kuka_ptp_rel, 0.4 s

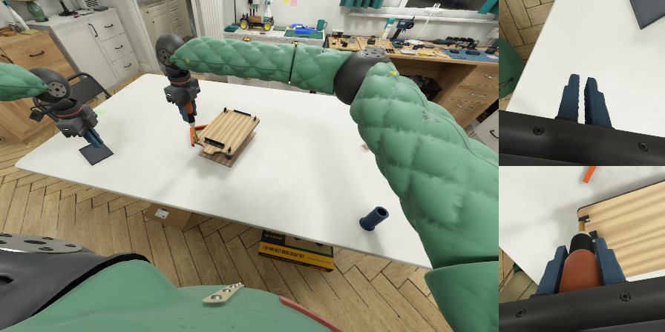R joints 92 -8 -89 82 -89 89 17, 646 382 214, 1 2 -100, 96 -30 0, 34. L joints 19 116 -41 121 102 -61 124, 473 672 162, 0 1 -100, 94 33 0, 9. Torso joints 609. Camera 136 28 604, 63 15 -76, 24 -97 0

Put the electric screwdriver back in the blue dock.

R: PTP_REL {A1 0.43, A2 0.06, A3 0.39, A4 0.00, A5 0.37, A6 0.39, A7 -0.04}
R: GRIP(0.0)
L: GRIP(9.3)
